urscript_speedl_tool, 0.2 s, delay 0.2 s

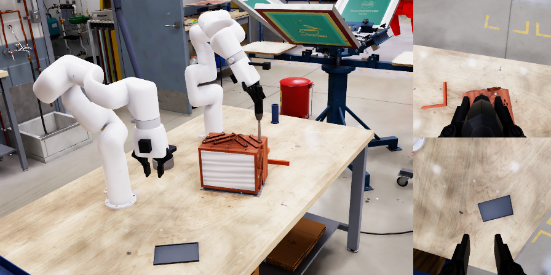R -209 617 1229, 0 100 0, 97 0 -23, 34. L 162 513 1598, 45 86 -23, -46 0 -89, 34. Camera 907, -3 39 92, 100 7 0

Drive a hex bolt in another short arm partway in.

speedl(in_tool([0.000, 0.000, 0.000, 0.00, 0.00, 0.00]), a=5) # right
rq_move(157) # right
speedl(in_tool([-0.006, 0.000, 0.010, 0.00, 0.00, 0.00]), a=5) # left
rq_move(255) # left
